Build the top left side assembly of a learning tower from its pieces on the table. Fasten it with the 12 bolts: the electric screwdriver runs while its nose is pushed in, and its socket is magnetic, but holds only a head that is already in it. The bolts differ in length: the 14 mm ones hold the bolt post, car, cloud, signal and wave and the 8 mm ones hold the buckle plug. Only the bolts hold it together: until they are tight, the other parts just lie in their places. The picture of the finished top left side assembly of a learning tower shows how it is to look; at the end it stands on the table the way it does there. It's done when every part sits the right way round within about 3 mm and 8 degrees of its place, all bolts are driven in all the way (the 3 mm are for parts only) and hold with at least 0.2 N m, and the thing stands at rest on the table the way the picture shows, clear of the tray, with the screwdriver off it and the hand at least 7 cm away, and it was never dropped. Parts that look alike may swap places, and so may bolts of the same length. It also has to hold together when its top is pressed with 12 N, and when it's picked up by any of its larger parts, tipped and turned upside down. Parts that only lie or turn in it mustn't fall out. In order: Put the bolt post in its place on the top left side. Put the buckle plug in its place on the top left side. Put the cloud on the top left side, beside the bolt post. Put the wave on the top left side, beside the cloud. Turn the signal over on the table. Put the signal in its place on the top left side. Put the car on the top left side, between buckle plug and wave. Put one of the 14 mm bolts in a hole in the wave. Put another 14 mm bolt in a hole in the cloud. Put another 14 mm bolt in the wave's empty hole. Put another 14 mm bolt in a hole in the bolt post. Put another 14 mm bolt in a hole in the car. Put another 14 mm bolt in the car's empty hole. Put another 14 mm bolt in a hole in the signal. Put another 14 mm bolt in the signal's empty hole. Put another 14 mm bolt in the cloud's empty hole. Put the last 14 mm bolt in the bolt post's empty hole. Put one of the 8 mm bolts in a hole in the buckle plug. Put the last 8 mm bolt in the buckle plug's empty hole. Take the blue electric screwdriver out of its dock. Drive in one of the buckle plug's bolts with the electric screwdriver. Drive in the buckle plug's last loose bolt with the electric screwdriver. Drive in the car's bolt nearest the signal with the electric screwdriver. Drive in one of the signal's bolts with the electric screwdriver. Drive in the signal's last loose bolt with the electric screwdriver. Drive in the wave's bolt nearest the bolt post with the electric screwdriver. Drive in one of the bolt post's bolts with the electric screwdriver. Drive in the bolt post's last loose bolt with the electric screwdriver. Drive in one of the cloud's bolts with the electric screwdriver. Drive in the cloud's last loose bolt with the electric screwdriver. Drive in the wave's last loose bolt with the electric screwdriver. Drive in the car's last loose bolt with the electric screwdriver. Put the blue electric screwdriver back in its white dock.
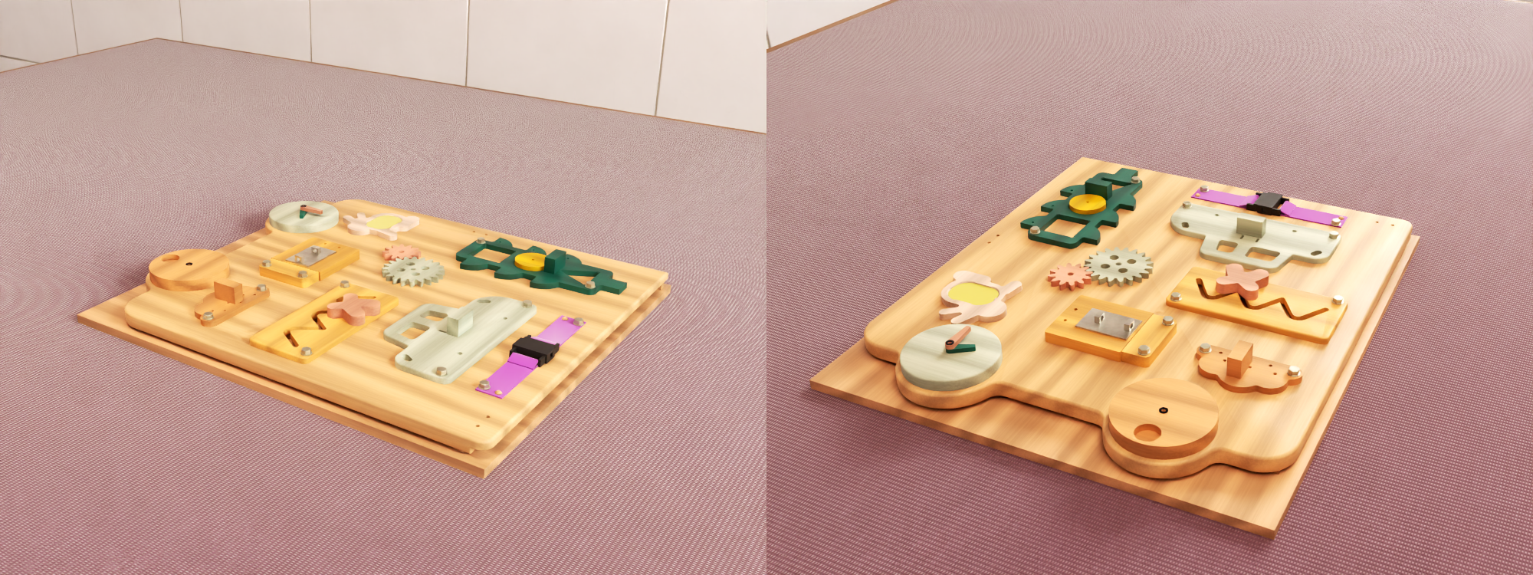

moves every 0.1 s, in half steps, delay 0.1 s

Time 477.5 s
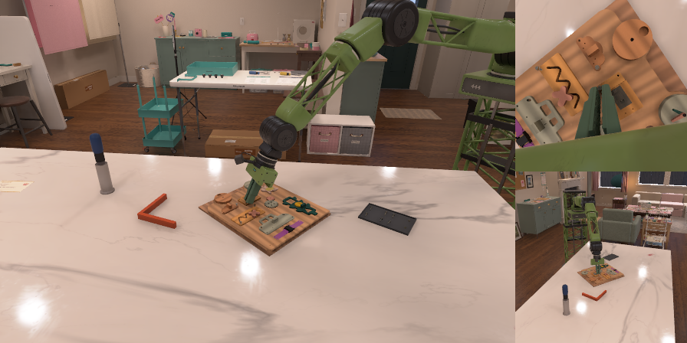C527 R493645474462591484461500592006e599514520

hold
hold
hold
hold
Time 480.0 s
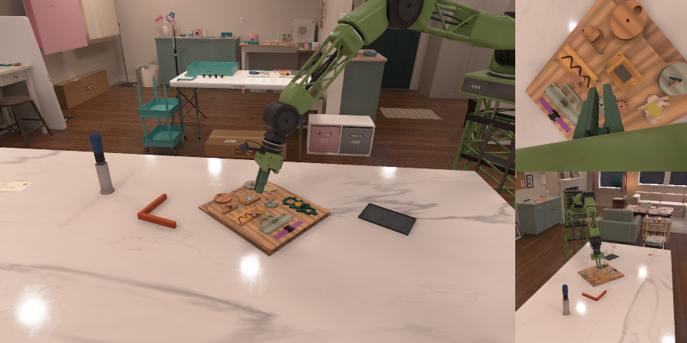C527 R505636473478595478480518596010e600500522

R595502501469540454500
R592500501468540452500
R590498495468540452500
R589498493468540452500
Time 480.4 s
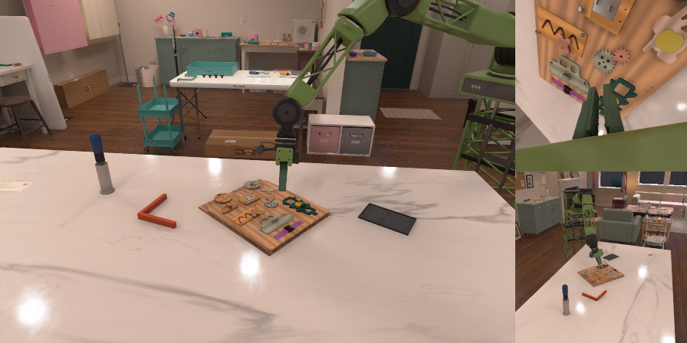C527 R525635473499591459520541589010e600494528

R588500494466540453500
R584500496467540455500
R582498496467542455500
R582496493469544454500
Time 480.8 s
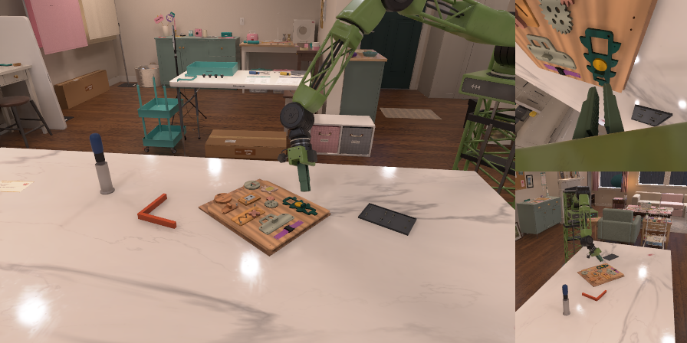C527 R544635471511576436559546566010e599491533

R584498496470546455500
R584500496472546459500
R582500500473548460500
R579498502476550461500
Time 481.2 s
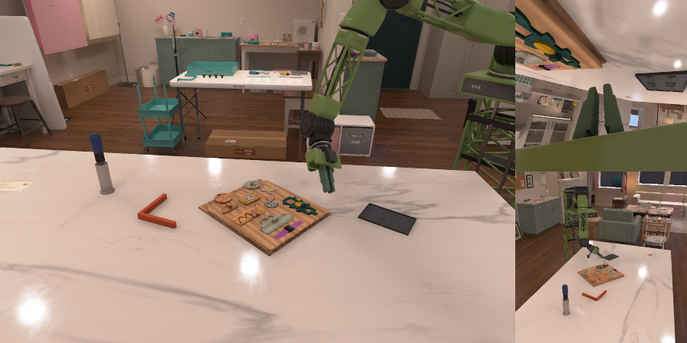C527 R562635470506558419590533530010e598490535

R580498501479552461500
R584500499483554463500
R585506501487554470500
R585508505493552476500
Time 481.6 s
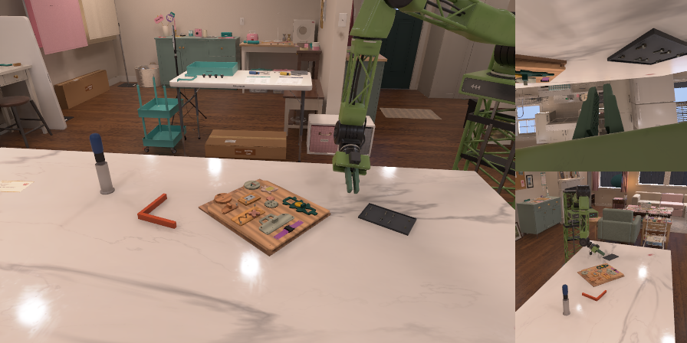C527 R580634471485548413599509487010e601489529

R587510507498550479500
R583510509503548486500
R575516507507540493500
R561520505508530497500
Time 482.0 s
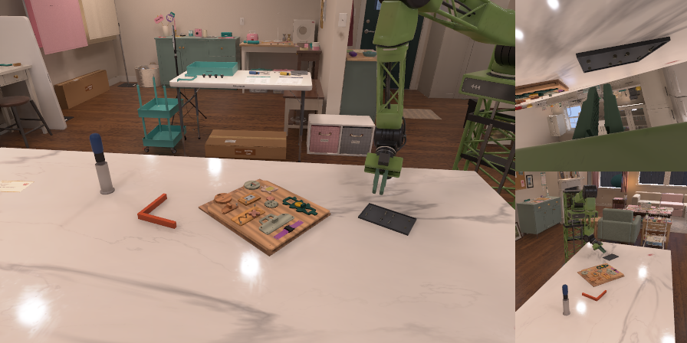C527 R598637472461552424589499454010e608490513

R542520501506520498500
R523518499504510499500
R511510498503504501500
hold
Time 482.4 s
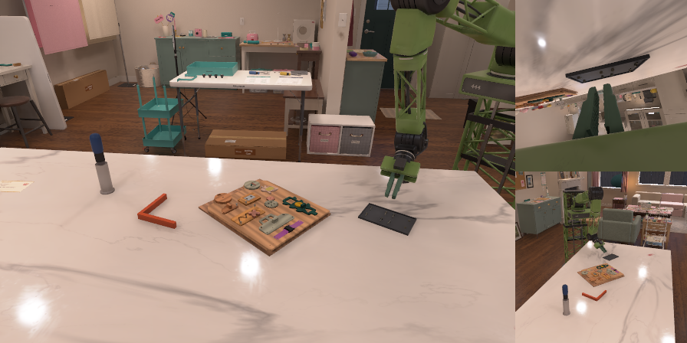C527 R604640473454554430584500445010e612493504

hold
hold
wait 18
R499502498
R496504493
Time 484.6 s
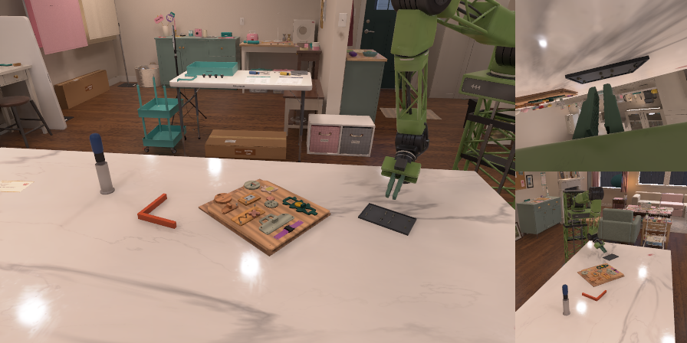C527 R604640472454555430584500445010e612493504

R490508485
R486514476
R483520471
R483520471
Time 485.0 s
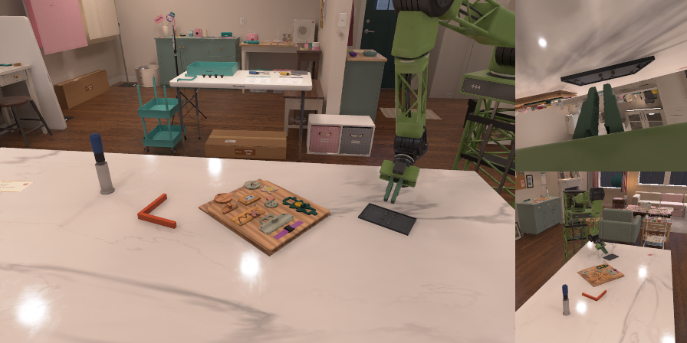C527 R602643468454555430584500446010e613495501

R485518474
R490516482
R493514490
R495510496
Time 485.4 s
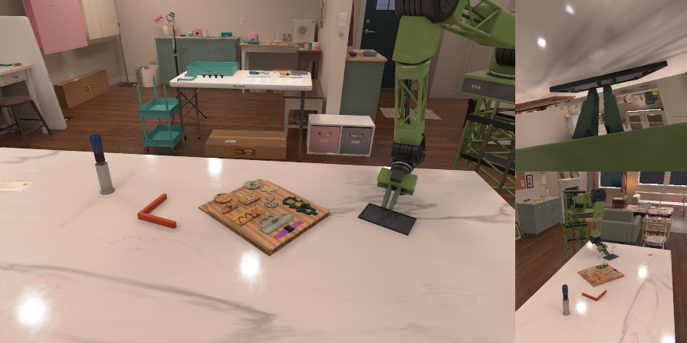C527 R599647464454555430584500445010e613498499

R498506497
R499504498
hold
hold
R500502500500500500490
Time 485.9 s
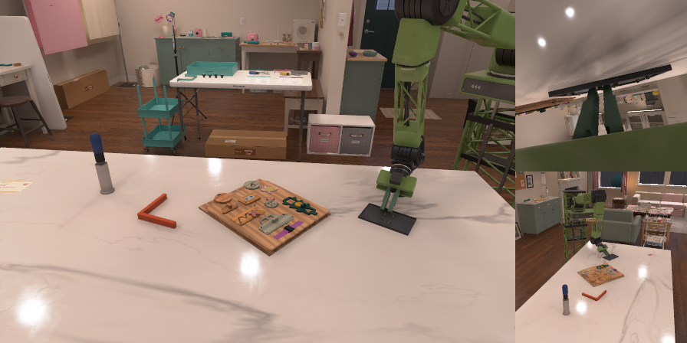C527 R599648463454555430584500445010e613499498

hold
hold
R500500500
hold
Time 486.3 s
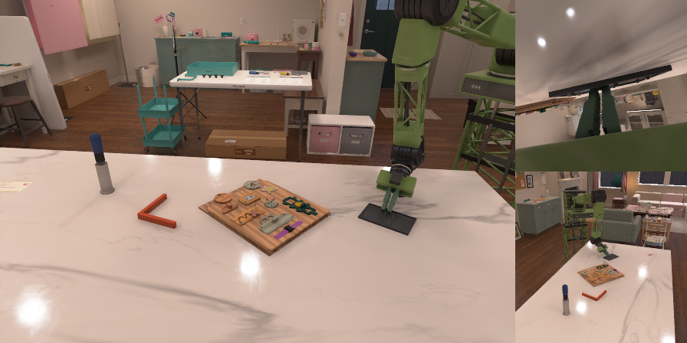C527 R599648463454554430584500445006e613499498

hold
hold
R500502500
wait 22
R500498500
R500492500
R498478501
R497464502
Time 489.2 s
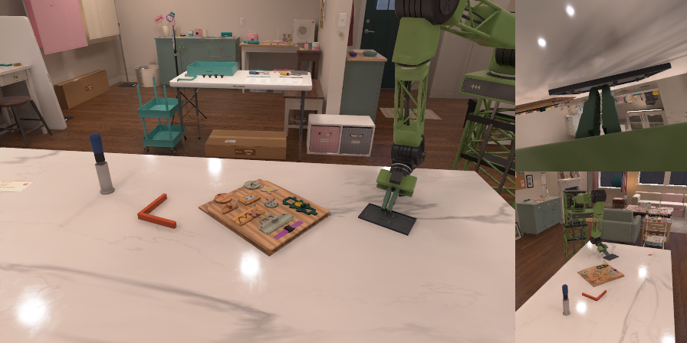C527 R599646463454555430584500445006e614497499

R492460498501494502500
R486466497502486503500
R475476495503478508500
R465486495505470511500
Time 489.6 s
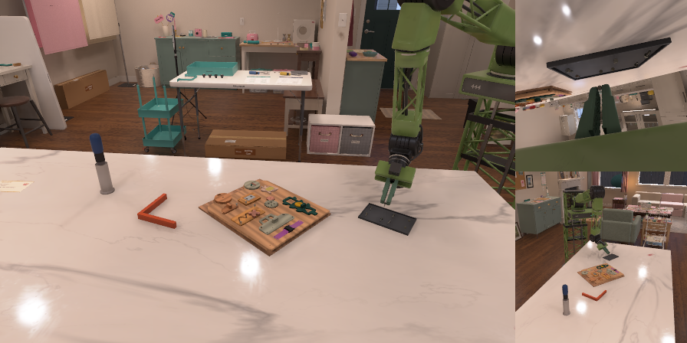C527 R595638463459554427588504453006e613489504

R457496493508462516500
R453496495511456519500
R451496495513454523500
R449496496513454527500
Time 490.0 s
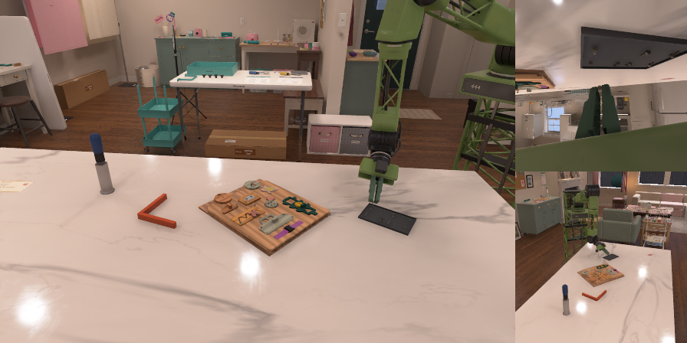C527 R585638461475555421597520484006e608487515

R449498496516452530500
R449500496517452532500
R449498493518452534500
R449498493517450537500
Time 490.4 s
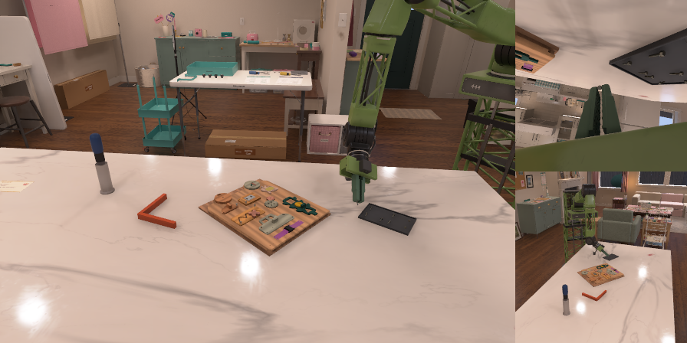C527 R574637460490561421588542522006e605486521

R449496496518450538500
R450500497521452539500
R452500496522454540500
R451500495522454540500
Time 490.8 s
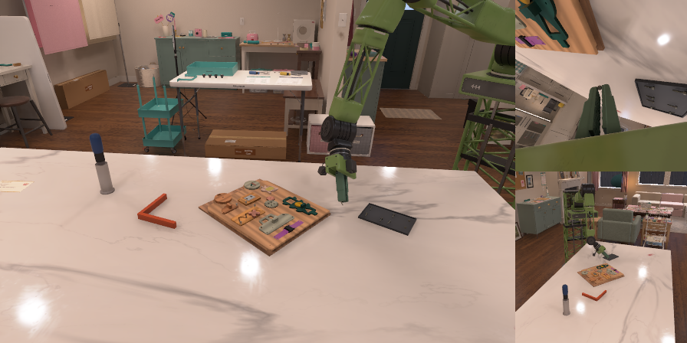C527 R563637460499571430557558558006e605486522

R451500495522454540500
R453500495522454540500
R453500495525454541500
R452500496525454541500
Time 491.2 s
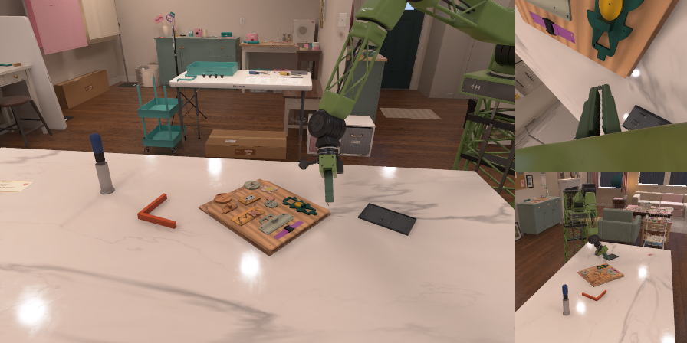C527 R552637459499582443513557581006e606485519

R452500496524454539500
R449500496524454539500
R448502494525454541500
R447504492525454541500
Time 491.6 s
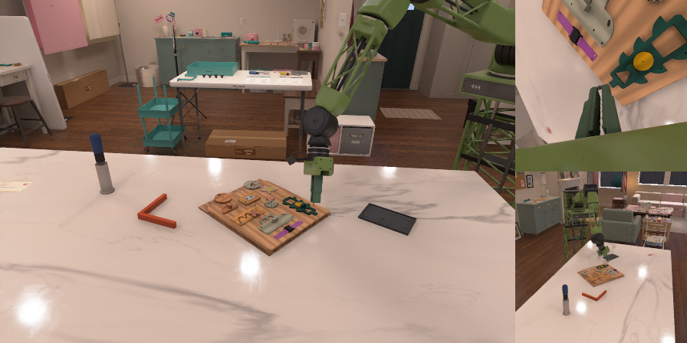C527 R541637458491590457468538587006e608487515

R448506494524456539500
R449510496524458539500
R457516497521462534500
R467524498515470526500
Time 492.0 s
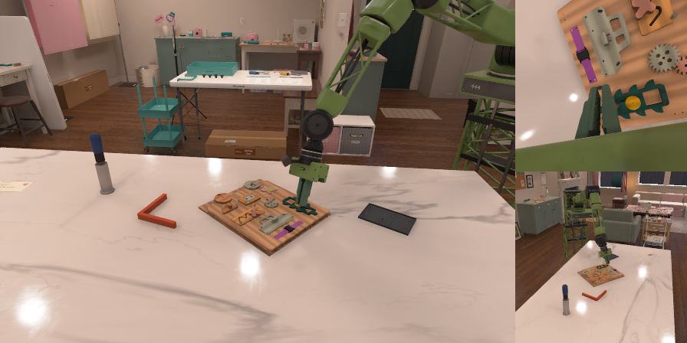C527 R530639457477592468434510574006e609491511

R478526500510480518500
R489520498507490510500
R496510498
R500506500501500502500
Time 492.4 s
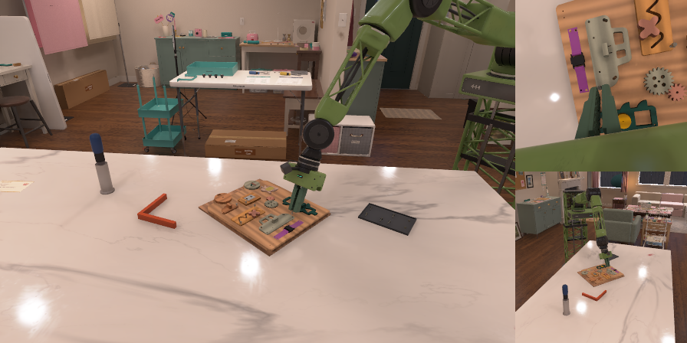C527 R527643456472591470426500568006e608495509

hold
hold
R500500500
hold
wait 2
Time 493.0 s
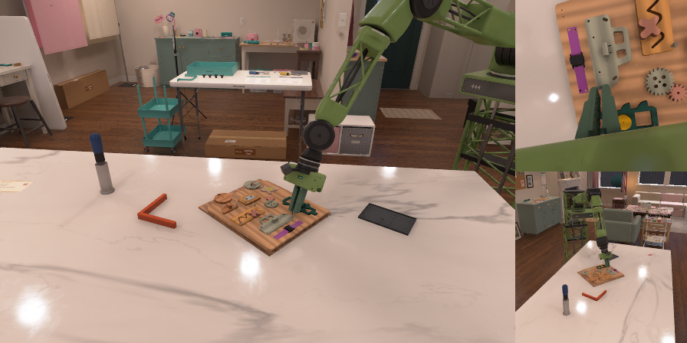C527 R527644457472591470427500568006e608495509

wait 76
R502502499
R502506499
R502508499
R502506499
R499504498
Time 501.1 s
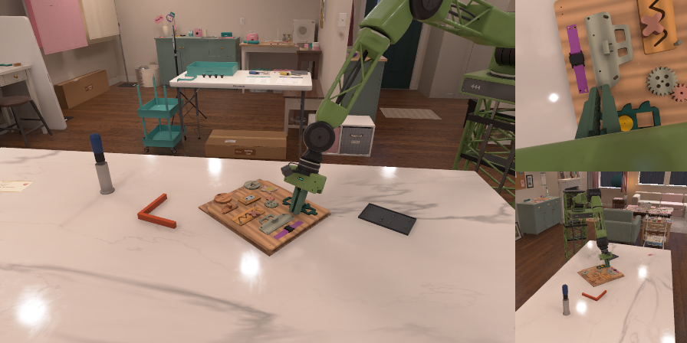C527 R527645456472591470427500568006e608496509

R500504500
R500504500
R500502500
R500504500
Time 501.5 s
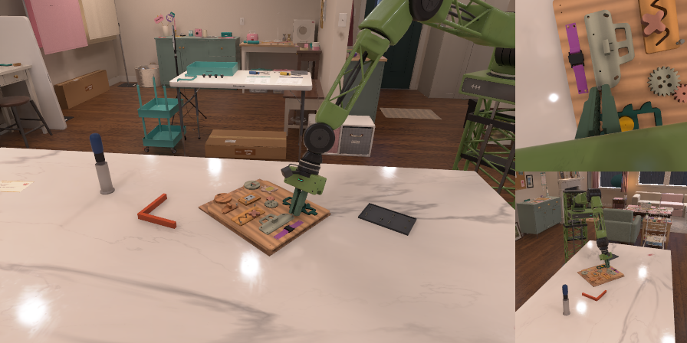C527 R527646456472591470427500568006e608497509

R500504500
R500504500
R500504500
R500504500
